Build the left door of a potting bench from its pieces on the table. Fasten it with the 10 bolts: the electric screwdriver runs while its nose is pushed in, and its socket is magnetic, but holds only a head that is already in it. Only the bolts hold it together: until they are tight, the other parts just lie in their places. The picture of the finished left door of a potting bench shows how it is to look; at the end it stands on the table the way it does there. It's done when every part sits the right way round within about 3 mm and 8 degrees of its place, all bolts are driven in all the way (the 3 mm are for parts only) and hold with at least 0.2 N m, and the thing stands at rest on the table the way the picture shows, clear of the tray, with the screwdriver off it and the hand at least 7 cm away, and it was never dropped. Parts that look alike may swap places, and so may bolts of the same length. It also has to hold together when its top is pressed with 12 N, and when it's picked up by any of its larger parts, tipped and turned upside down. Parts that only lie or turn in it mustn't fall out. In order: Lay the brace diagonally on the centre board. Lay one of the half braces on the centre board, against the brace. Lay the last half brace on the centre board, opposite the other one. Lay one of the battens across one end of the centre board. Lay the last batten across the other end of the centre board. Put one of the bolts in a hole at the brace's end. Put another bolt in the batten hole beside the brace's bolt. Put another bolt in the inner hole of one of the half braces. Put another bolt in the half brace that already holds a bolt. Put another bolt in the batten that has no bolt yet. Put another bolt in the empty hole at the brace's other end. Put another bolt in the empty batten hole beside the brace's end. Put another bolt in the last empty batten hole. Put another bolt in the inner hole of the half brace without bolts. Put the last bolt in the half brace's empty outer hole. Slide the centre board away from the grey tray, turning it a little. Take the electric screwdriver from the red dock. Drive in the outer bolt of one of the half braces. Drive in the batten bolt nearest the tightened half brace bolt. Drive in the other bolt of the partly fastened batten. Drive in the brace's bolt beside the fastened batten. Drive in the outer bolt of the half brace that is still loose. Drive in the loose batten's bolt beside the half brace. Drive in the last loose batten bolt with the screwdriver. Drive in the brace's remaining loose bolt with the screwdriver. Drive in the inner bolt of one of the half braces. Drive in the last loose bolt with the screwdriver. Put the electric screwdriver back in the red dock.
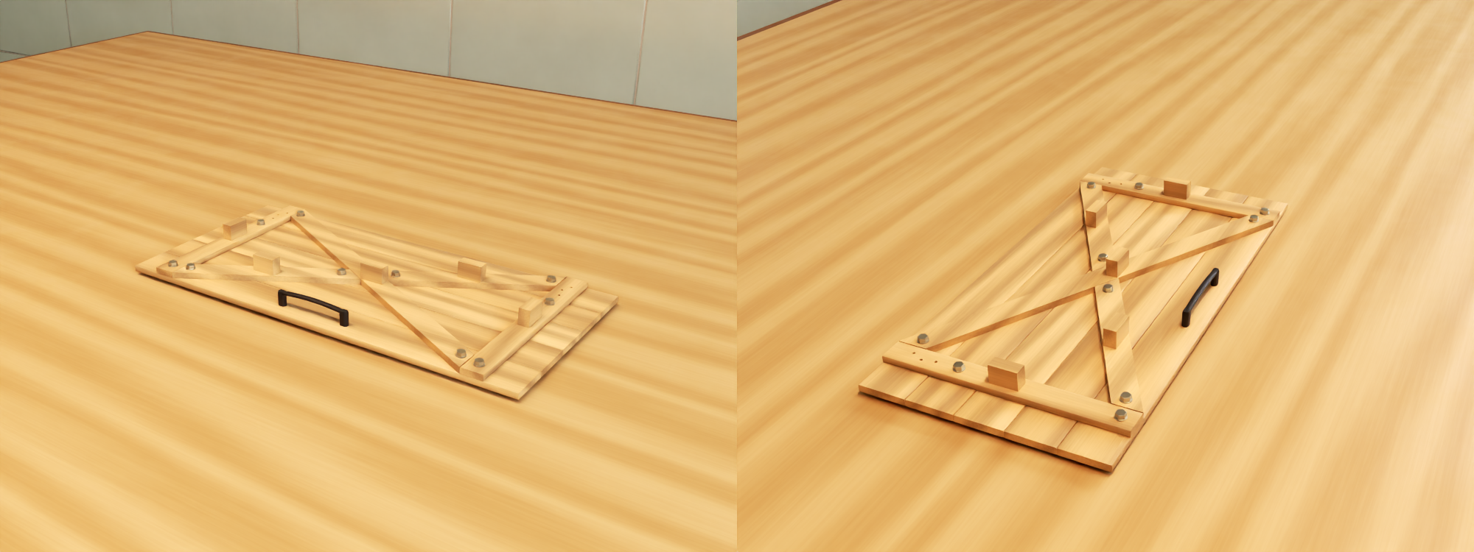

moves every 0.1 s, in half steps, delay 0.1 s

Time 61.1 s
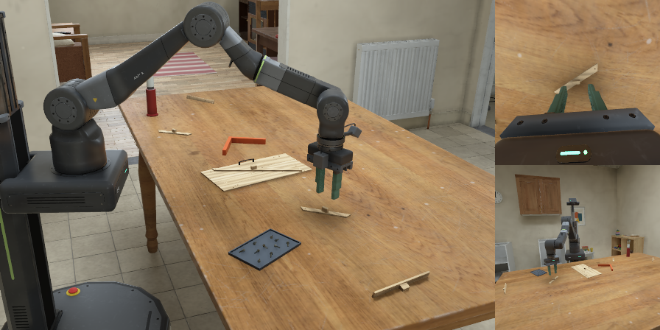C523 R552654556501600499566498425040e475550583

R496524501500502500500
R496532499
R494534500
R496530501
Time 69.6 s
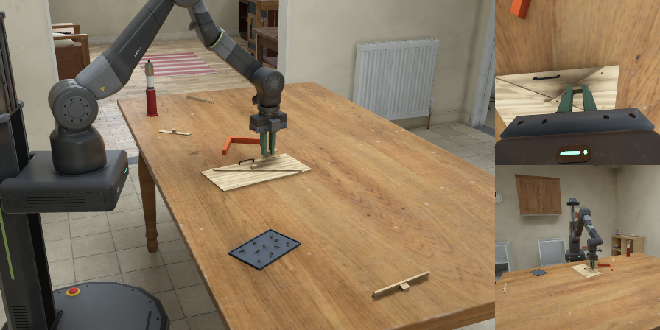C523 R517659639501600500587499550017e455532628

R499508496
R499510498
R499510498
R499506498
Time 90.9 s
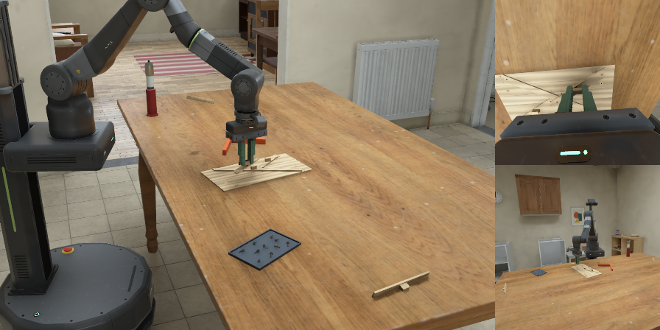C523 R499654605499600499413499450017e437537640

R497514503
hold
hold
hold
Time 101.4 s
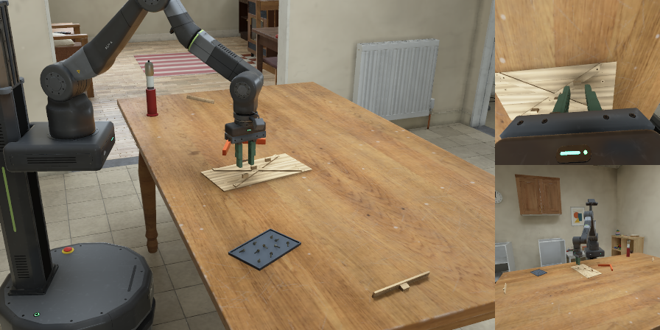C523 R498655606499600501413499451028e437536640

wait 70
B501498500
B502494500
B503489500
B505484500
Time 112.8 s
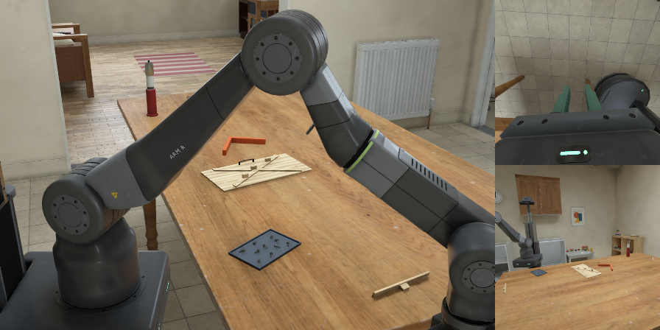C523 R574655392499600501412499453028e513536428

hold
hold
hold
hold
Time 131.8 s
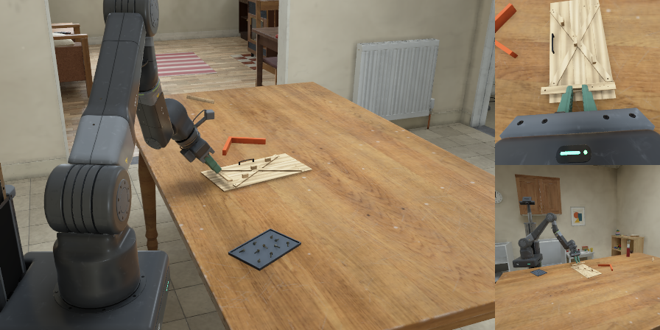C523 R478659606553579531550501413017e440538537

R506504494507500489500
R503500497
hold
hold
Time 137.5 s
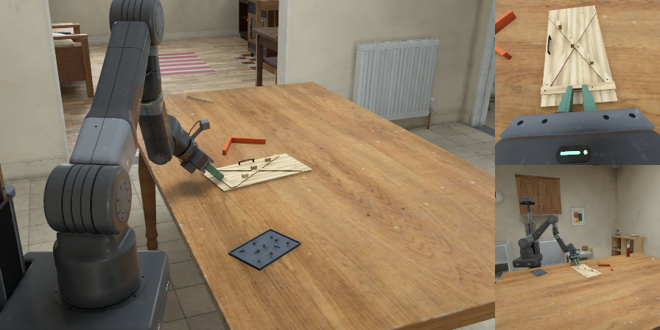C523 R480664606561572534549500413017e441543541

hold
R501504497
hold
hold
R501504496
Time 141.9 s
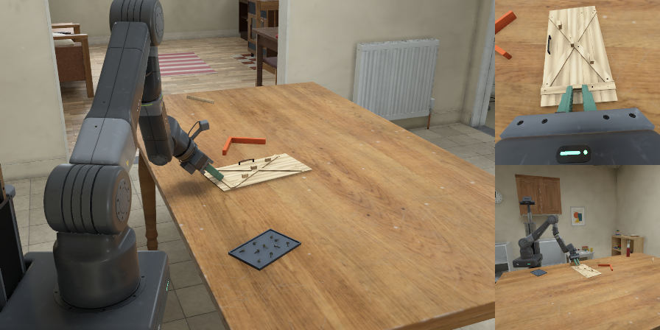C523 R480664606561572534549500413017e441543541

hold
hold
hold
R501502497500500500500
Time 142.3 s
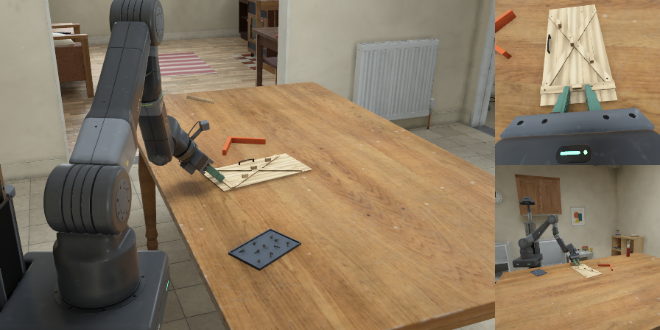C523 R480664606560572534549500413028e441543541

R499494496
R494484496
R489470493
R485462493
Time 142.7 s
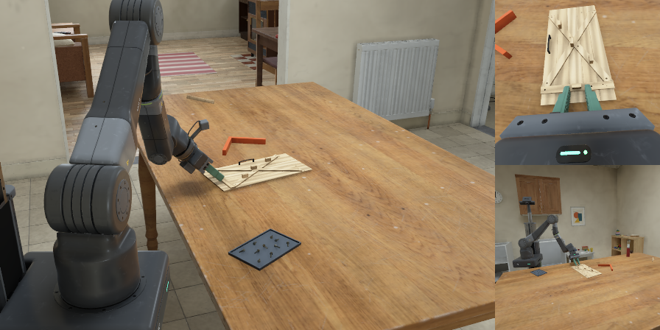C523 R479663605560572534549500413028e441542540

R487464492
R490474495
R497486497
R499494498
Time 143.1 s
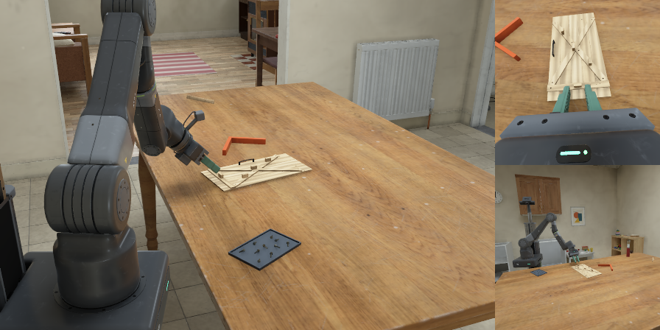C523 R476656604560572534549500413028e438537537

hold
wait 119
R501498497500500500512
R504498499499500503500
R511500501498500505500
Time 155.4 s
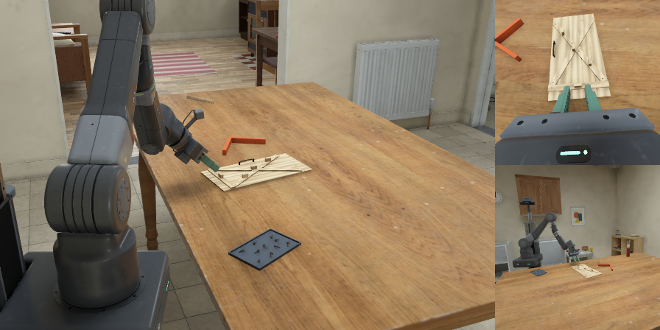C523 R476655604560572534549500413028e438536536

R520502504494500513500
R530502507489500518500
R537502511487500523500
R544502512484502527500
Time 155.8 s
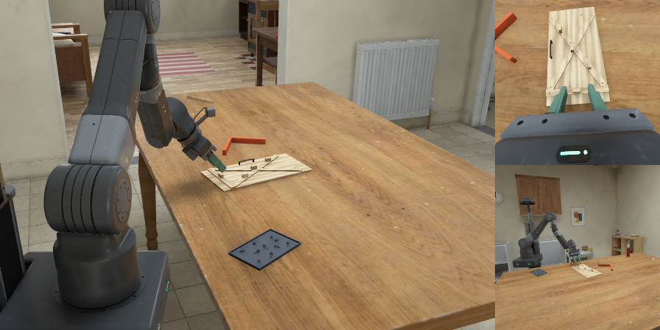C523 R481656605552580530549500413040e440536536

R544502512484502529500
R541504514483500531500
R538504512483500531500
R536502513483500531500
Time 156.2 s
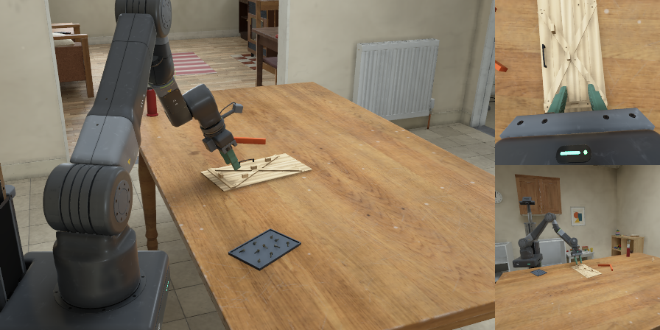C523 R491656609534592520549501413040e446537536

R539500510483500531500
R541500509483500531500
R539500510484498529500
R535500509486498526500
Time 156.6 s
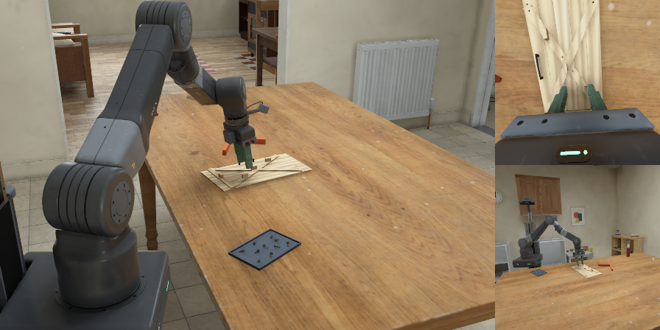C523 R500657612513599508548500412040e456544539

R528500507489500518500
R518500504494500513500
R508498499
R503498497
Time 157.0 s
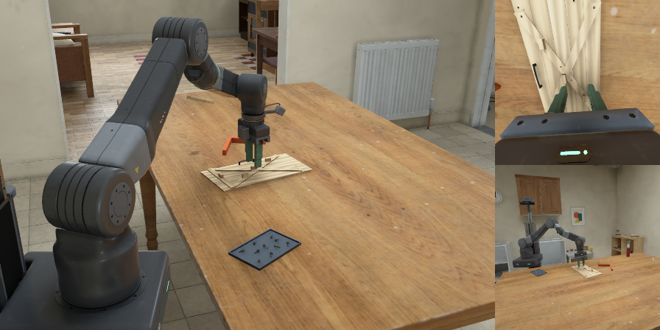C523 R505657614501600501549501413040e464553543

R499498498500500500500
hold
hold
hold
B500501500
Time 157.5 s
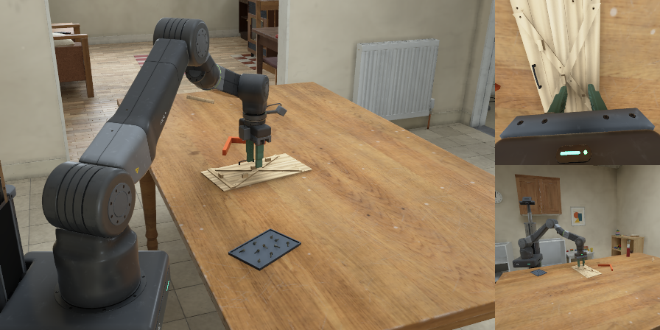C523 R505657614500600501549500413040e464554543

B498504500
B497510500
B495515500
B493520500
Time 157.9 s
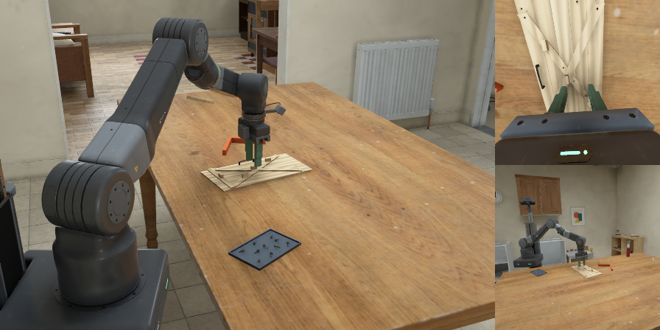C523 R504657616500600501549501413040e463554545

B491525500
B490530501
B488534501
B487538500
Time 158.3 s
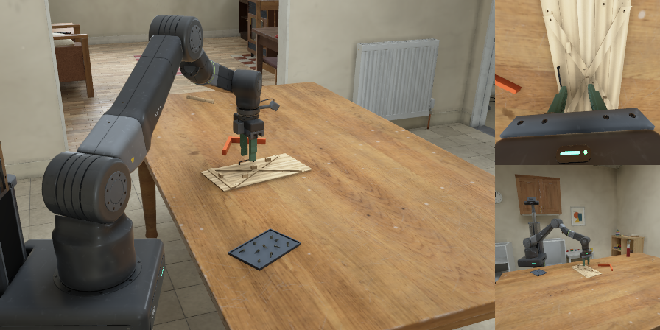C523 R501657626500600501549501413040e460554555

B485543500
B484547501
B483551501
B482554500
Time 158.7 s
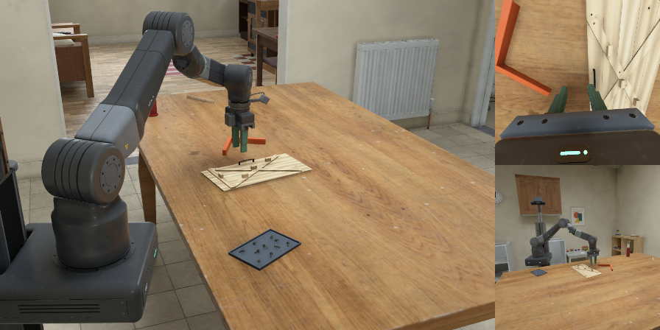C523 R493657647500600501549500413040e453554573

B480557500
B479560501
B478563501
B478566501
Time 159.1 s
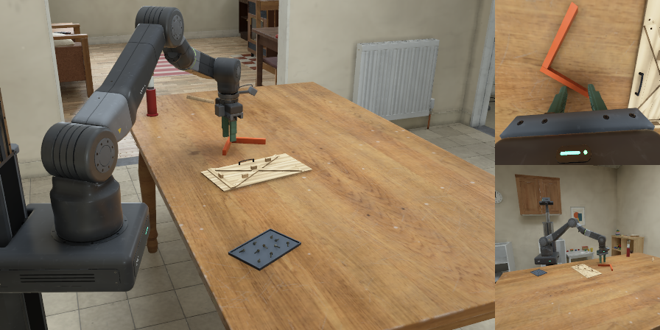C523 R485657668500600501549501413040e444554597

B477567501
B476569501
B476570500
B476571500
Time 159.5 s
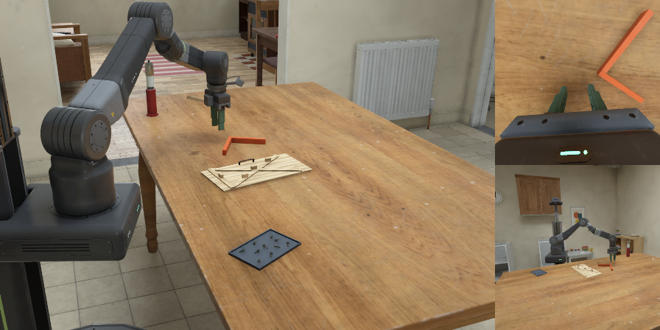C523 R472657700500600501550501413040e433554626

B475571501
B475571501
B475571501
B476571501
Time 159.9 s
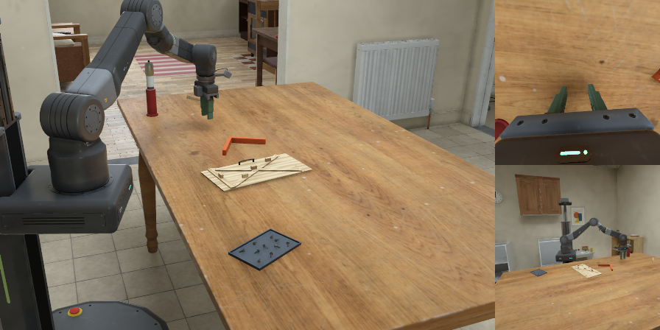C523 R460657731500600501550500413040e421554656

B476570501
B477568501
B477566501
B478564500
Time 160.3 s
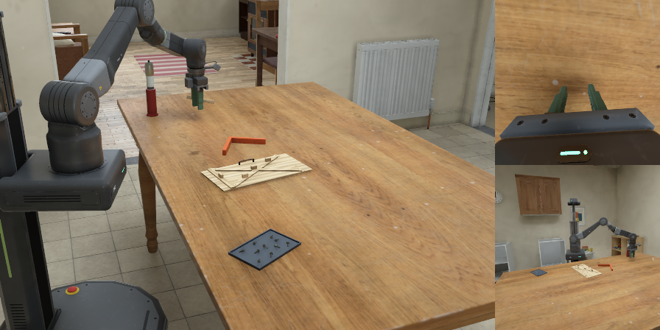C523 R450657757500600501550500413040e410554686

B479562500
B480560501
B481556501
B482553500
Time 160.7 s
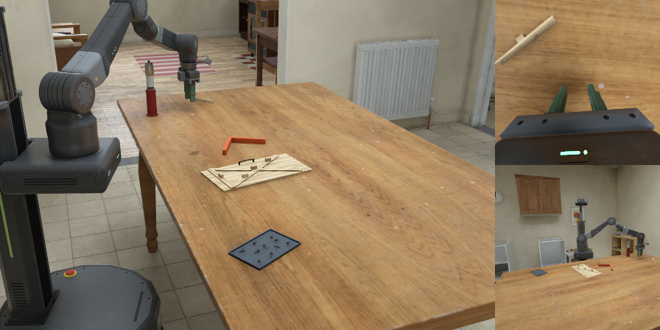C523 R438657787500600501550500414040e399554713

B483549500
B484545501
R499498498 B485541501
B487537500
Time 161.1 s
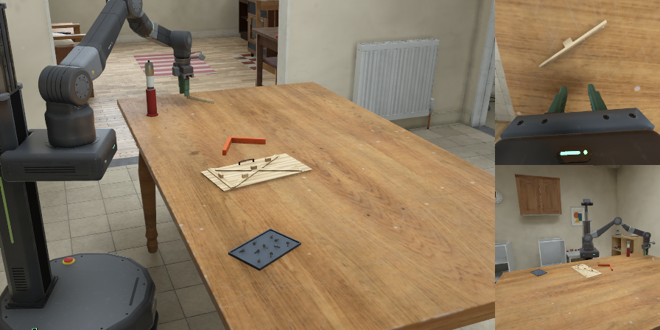C523 R430657807500600501550500414040e391554734

B489533500
B491528501
B492523501
B494518500
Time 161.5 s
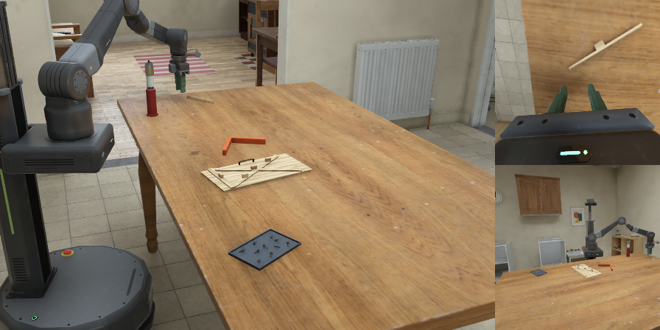C523 R425657820500600501550500414040e386554748

B496513500
B497508500
hold
hold
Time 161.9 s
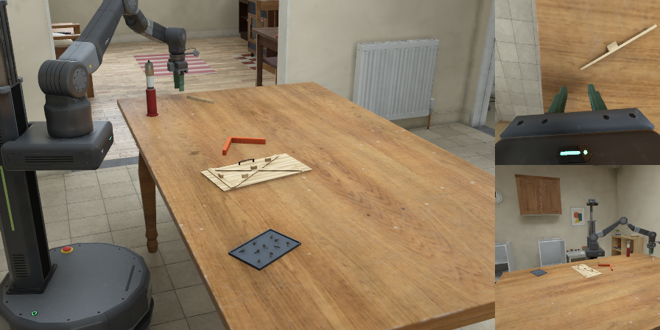C523 R423657826500600501551500414040e383553754

hold
hold
hold
hold
hold
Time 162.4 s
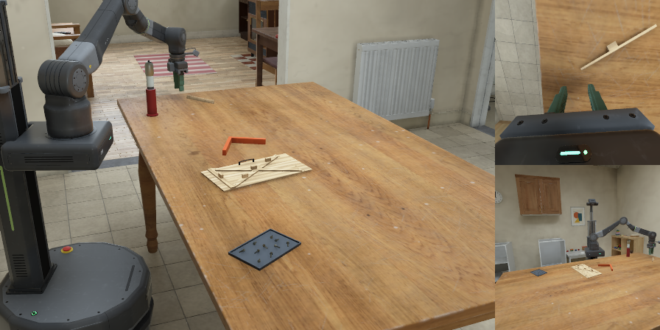C523 R423657826500600501551500414040e383554754

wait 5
R501498497500504500500
R505496496502510499500
R513496494504522499500
R520494491506534498500
R526494489508546497500
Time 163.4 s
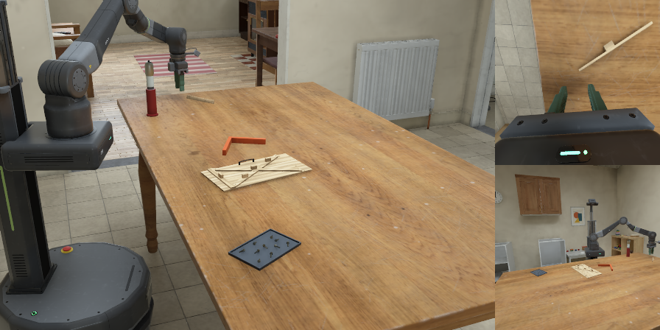C523 R424657825501600502543501410040e384553754

R532494487508554497500
R537496485510558499500
R539496485510560499500
R539494485510560499500
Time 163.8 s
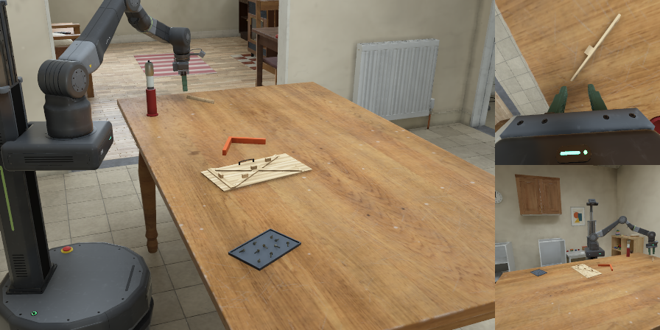C523 R431656823503600507506507400040e387550751

R537494485511560501500
R535494484511556501500
R531494485511548501500
R522494490509536501500
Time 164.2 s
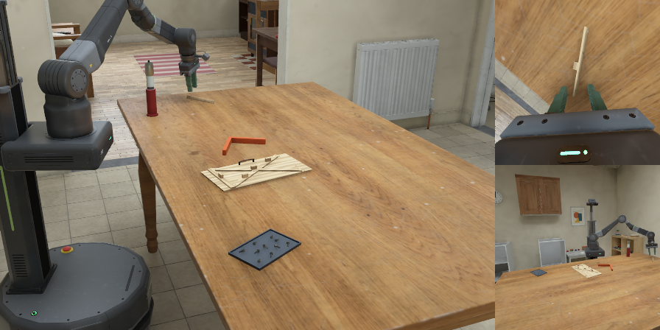C523 R439655820507599513463514408040e390548748

R515496495506524500500
R507498496502514499500
hold
hold
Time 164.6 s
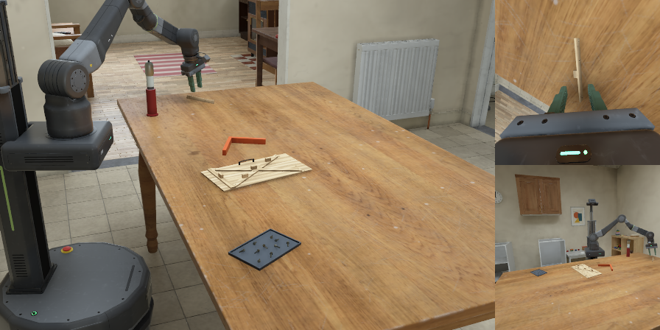C523 R443655819509598515445518418040e391547747

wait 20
R499498498500500500487
R497502499
R496510499
R494522500
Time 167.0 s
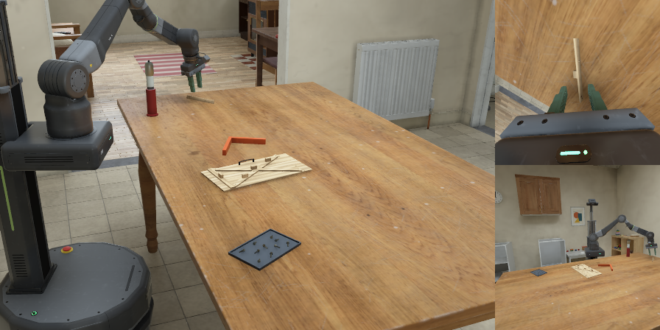C523 R443655819509598515445518418040e391547747

R493530498
R493536498
R493534498
R496524499
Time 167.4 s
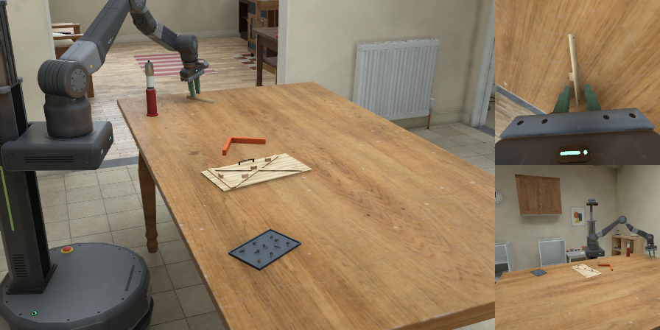C523 R441662819509598515445518418027e392550749

R497516499
R499508498
R499504498
R500500500
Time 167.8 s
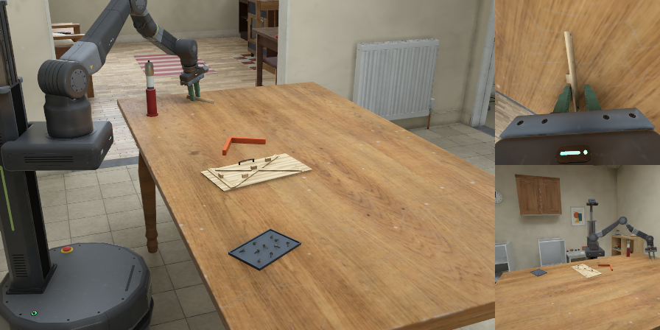C523 R441666819509598515445518418027e392553750

R499500498502500499503
R496498495
R494496489
R492496488
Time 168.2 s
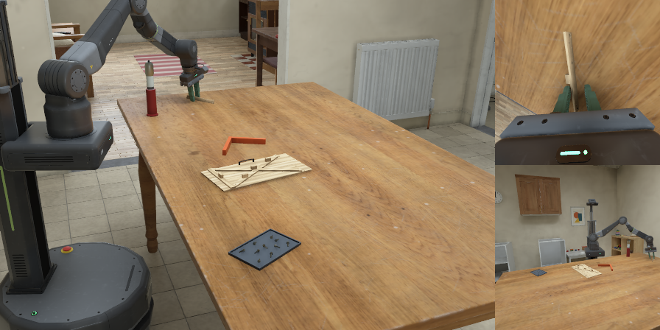C523 R441666819510598516445519418027e392552750

R494496487500500500503
R494494489500500500496
R494494489
R492494488
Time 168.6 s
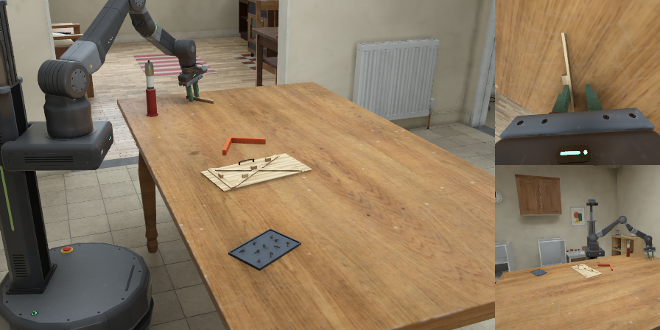C523 R440665817510598516445519418030e391550749

R492494488500500500506
R494496487500498500514
R494494489
R492488490498500501500
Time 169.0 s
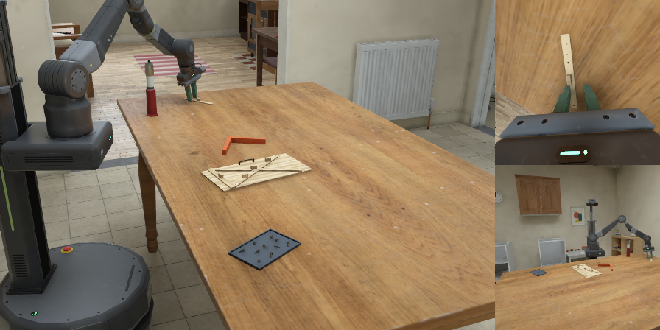C523 R438665814509598516446518418026e391548748

R492484490497500503500
R496486493
R499488496498498501500
R501486497497488499500
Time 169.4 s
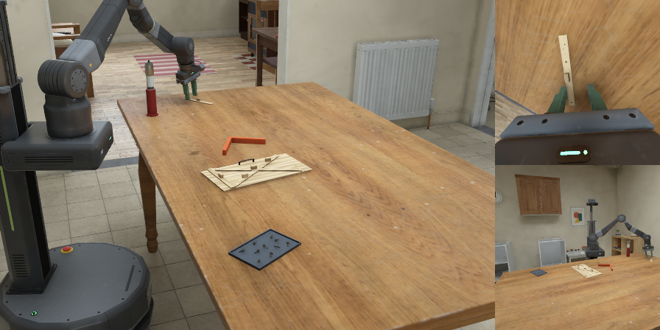C523 R437662813508599514446517418040e390546747

R502482499497474499500
R506484498493460498500
R508486497490448497500
R508488499490438497500
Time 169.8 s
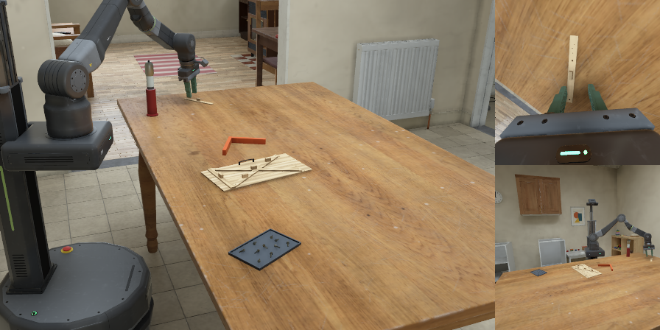C523 R438659813507599512466514407040e390545746

R508490499490434497500
R510492499493434498500
R510490499493434498500
R510490499491434499500
